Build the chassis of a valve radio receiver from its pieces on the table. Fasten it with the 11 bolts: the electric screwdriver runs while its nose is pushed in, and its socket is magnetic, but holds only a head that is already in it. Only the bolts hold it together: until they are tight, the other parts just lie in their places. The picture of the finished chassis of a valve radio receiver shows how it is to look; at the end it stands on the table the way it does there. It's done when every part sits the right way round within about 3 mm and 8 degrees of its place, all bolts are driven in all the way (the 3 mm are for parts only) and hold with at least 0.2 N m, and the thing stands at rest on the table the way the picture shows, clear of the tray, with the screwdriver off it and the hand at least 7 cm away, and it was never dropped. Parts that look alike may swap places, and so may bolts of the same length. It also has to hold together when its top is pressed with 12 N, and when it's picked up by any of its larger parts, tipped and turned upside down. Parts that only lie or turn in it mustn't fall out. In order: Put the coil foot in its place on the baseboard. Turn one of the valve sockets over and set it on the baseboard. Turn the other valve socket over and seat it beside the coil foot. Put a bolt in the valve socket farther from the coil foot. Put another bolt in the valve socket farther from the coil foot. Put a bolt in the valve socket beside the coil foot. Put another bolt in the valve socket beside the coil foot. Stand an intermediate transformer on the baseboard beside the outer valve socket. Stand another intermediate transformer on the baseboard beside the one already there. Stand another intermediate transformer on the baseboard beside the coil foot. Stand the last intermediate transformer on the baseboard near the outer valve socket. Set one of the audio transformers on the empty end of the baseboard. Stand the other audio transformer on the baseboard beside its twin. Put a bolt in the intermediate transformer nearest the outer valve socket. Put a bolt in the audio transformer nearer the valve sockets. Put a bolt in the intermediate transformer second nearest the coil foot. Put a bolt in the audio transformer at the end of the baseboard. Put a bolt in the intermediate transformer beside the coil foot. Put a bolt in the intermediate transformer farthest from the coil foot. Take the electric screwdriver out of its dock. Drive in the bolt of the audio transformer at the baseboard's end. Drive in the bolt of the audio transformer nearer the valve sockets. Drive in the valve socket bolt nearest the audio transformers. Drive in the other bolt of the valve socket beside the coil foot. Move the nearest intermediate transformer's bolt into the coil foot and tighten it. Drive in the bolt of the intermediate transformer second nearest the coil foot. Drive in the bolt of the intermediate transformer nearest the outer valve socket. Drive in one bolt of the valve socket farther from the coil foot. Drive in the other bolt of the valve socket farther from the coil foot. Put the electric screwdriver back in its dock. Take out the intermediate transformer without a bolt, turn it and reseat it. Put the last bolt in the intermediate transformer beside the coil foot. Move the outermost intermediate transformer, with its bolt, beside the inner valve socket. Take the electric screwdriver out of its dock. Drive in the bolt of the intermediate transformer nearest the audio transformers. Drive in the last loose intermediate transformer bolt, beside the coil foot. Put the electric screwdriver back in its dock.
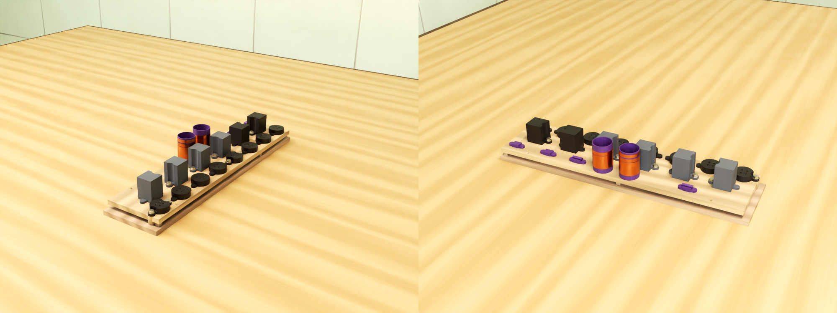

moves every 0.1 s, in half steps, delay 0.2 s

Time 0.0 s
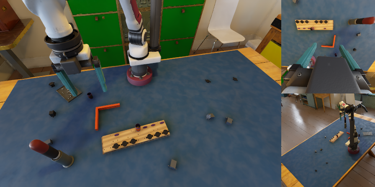C550 R460577320500600500401500483080

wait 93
R495506507500504500468
R485524523500512500500
R474544537500520500500
R465558549500528500500
R462566557500532500500
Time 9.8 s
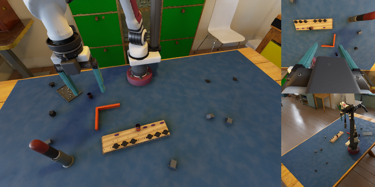C550 R458580323500600500401500489065

R460570564501534502500
R460574564501534502500
R458574563501534502500
R457574561503534500500
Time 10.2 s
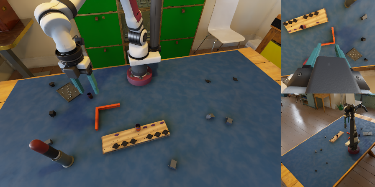C550 R449595335500600499401500513048

R456574562503534500500
R454574564501534502500
R453574565501534502500
R453574565501534502500
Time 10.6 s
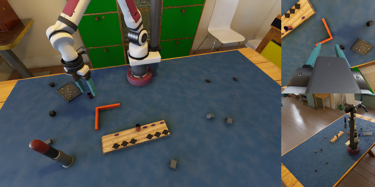C550 R439614350501600500409501541048

R453574562501534502500
R456572560501534502500
R459570560501534502500
R464564553501532502500
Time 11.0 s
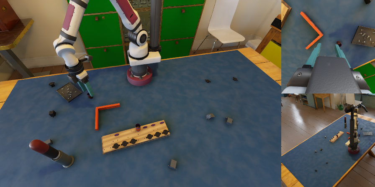C550 R430628362501600499420501560048

R470552543503524503500
R479536531503516503500
R487518516
hold
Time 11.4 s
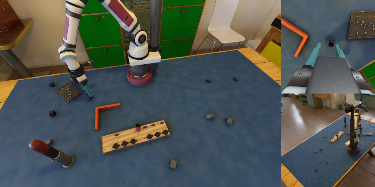C550 R423641373501600500434501576048

hold
hold
hold
hold
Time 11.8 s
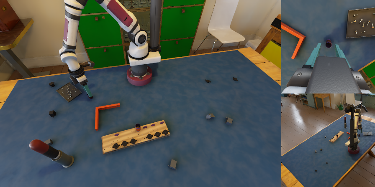C550 R422642374500600500436500577048

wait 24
R500500500500500500495
R501486502500502500500
R500472503500506500500
R500492503500508500495
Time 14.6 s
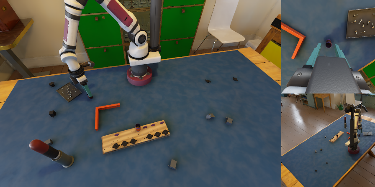C550 R422642374500600500436500577043

R500528503500506500500
R498544501500504500500
R500540500
R500534500
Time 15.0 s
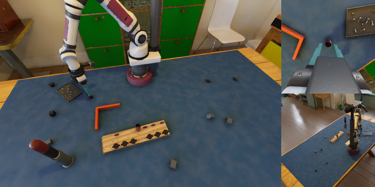C550 R422644375500600500440500580038

R500530500
R500520500
hold
hold
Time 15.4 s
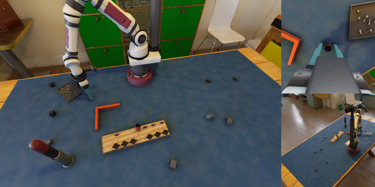C550 R422650375500600500440500580038

R500500500500500500495
hold
hold
R500500500500500500495
R500500500500500500495
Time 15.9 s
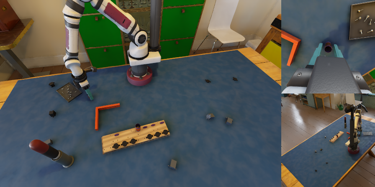C550 R422651375500600500440500580035

R500500500500500500495
R500500500500500500495
R500500500500500500495
hold
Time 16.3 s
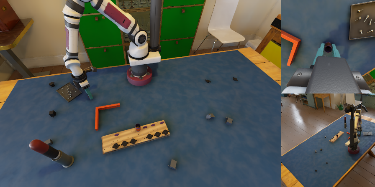C550 R422651375500600500440500580025

hold
R500498500500500500495
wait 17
R503486495500500503500
R507462486499500508500
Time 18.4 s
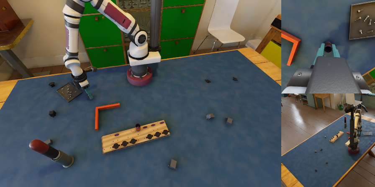C550 R422650375500600500440500580023

R510448468501496517500
R515444446502494524500
R519446435501494530500
R519452435501494530500
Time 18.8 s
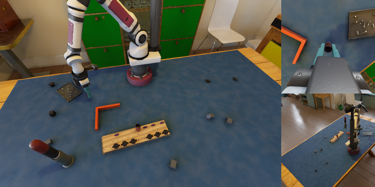C550 R424640368487599501438491578023

R519454432501494533500
R518450431500492534500
R518448428500492534500
R520450427501494536500
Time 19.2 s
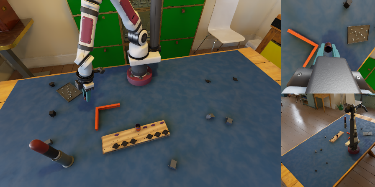C550 R428631355466594502439476576023

R521450428501494536500
R522450430501492536500
R522450430501492536500
R521450428502494537500
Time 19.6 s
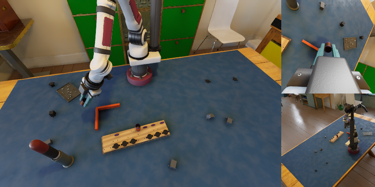C550 R432620340443582500443460572023

R521452428502494537500
R523450427502492537500
R524450428502492537500
R525452430502492537500
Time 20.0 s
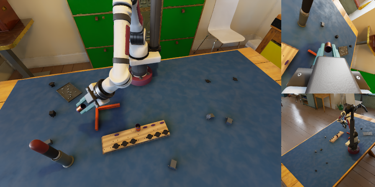C550 R437609324423563498453445569023

R525452430502492537500
R522452430504492536500
R523450427502492537500
R525450427502492537500
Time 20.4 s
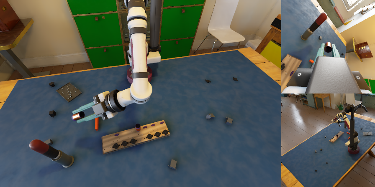C550 R443597309409541494466433566023

R525450427502492537500
R524448428503492539500
R524450428503492539500
R525452427503492539500
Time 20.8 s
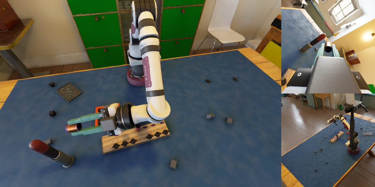C550 R448586293402516490481425564023

R528452427503492539500
R528452427505492537500
R523458437504494533500
R517470455503494526500
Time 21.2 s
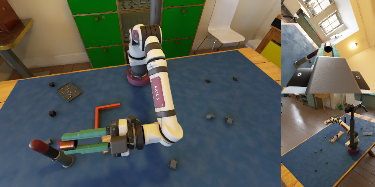C550 R455575277402489485499421562023

R510482474503496516500
R503494487
hold
hold
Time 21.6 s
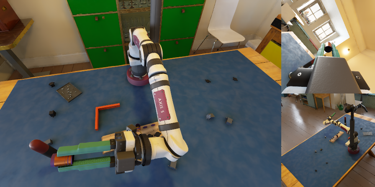C550 R458569269405475482509421561023

hold
hold
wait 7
R500502503499500498500
R503512510498504491500
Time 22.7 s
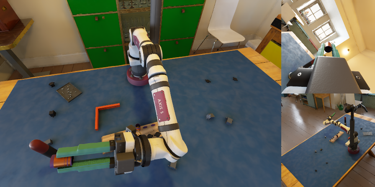C550 R458569268405475482510421561023

R508522519495508481500
R510534528493510472500
R511540535492512468500
R512544537490514466500
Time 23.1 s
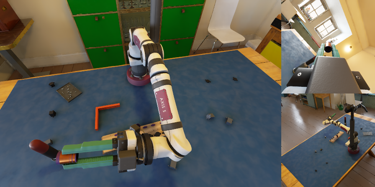C550 R459572271402483486504422563023

R512546537489514465500
R512546537489514465500
R514544535489514465500
R514544535491512464500
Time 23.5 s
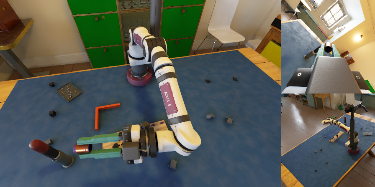C550 R462582279400507495492428569023

R512544534491512464500
R514544533492514465500
R514544533492514465500
R515546531489514465500
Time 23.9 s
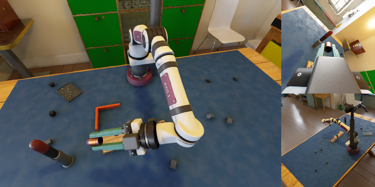C550 R465593287406535503480438575023

R517544533489514465500
R517542533491512464500
R517544533491512464500
R520546533491514464500
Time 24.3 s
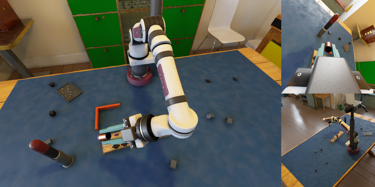C550 R468601293417555508474448581023

R520546533492514465500
R521544532492512465500
R523544531491512464500
R523546531489514465500
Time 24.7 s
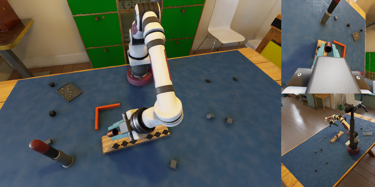C550 R472611300434574510470461587023

R521546532489514465500
R521544532491512464500
R521544529492512465500
R521544529492512465500
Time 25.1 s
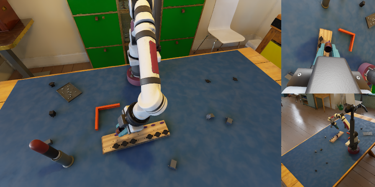C550 R478623308459591508470478593023

R521546529489512465500
R520546530489512465500
R520548530492512465500
R518548524494510471500
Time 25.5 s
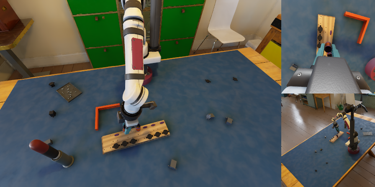C550 R482633314484599504475492597023

R514544517495508478500
R509538511
R503528503497502497500
R501516502
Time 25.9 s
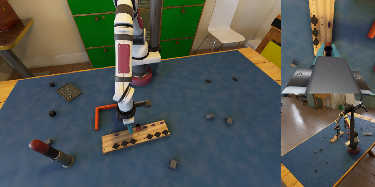C550 R485642318500600500480500598023

hold
hold
hold
hold
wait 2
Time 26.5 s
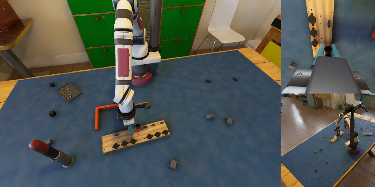C550 R486644318500600500481500598023

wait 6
R500502500
R501502502
R501504502
R501504502
R500504500
R500504500
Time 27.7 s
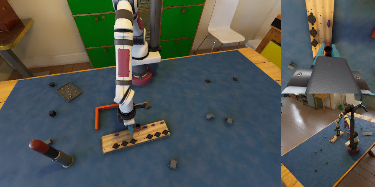C550 R486645319500600500481500598023

R500506500
R500506503
hold
R501504502
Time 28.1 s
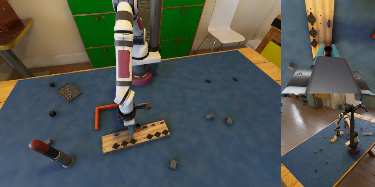C550 R486646319500600500480500598023

hold
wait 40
R501502502500500500515
R501502502500500500510
hold
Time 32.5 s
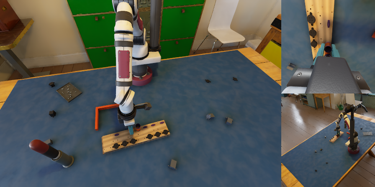C550 R486646319500600500480500598023

hold
hold
hold
R499488498
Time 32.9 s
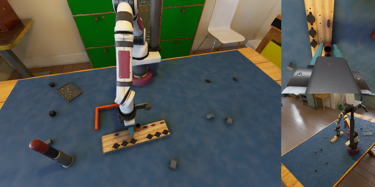C550 R486647319500600500480500598033

R499468498
R499454498
R499448498
R513452497500494500500
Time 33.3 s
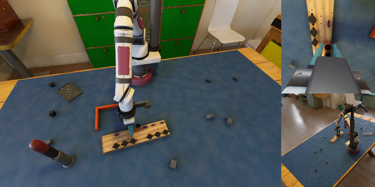C550 R486642319500600500480500598033

R542464494500482500500
R567476494497472500500
R581488495496466501500
R588494497496464501514
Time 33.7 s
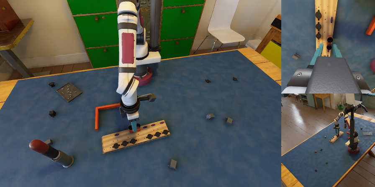C550 R494632318500600498469501595033

R591496500497462500500
R590498506496462498500
R590500509496462498500
R591502513496462498500
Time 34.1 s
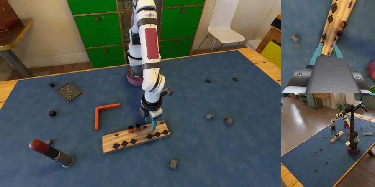C550 R510631317499600496447503585043

R591504519496462498500
R590506524496462498500
R588506528497462500500
R588506534497462500500
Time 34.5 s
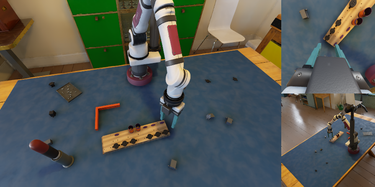C550 R530632321500600492426505567047

R585506537496462498500
R584506539496462498500
R582506543497462500500
R581508548497462500500
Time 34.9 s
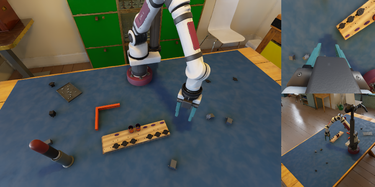C550 R548633328502599489410506543047

R579508552496462498500
R574508555496462498500
R571508561497462500500
R569508565497462500500
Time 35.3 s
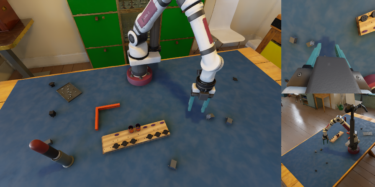C550 R565634338504599487402506517047

R569510568499462498500
R567510572499462498500
R562508576497462500500
R559508578497462500500
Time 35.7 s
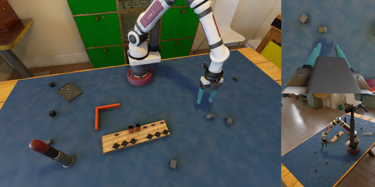C550 R580636352507599486401505489047

R555510579497462500500
R550512586497462500500
R545514592497462500500
R541516593497462500500
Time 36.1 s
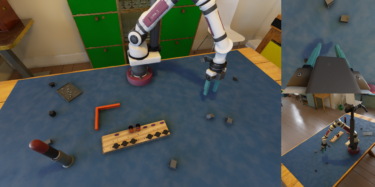C550 R594638371511598484409503459047

R538516590500462500500
R534518591500462500500
R528524591498462501500
R521528579497468500500
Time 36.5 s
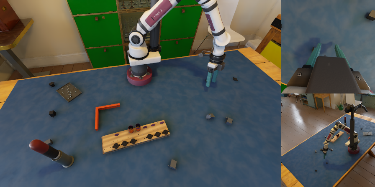C550 R601640388514598485422501438047

R513534554500478500500
R506530529502488499500
R502516512
hold
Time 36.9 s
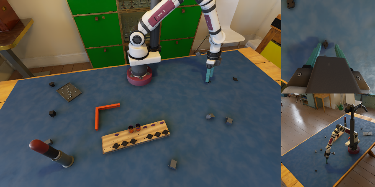C550 R605647403516598486436499423047

hold
hold
hold
hold
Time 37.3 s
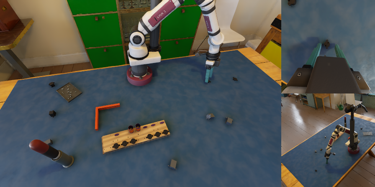C550 R605648403517598487437500423047

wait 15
R503500500499500498497
R519500498494500492508
R532500495489498486500
R536500494485498481508
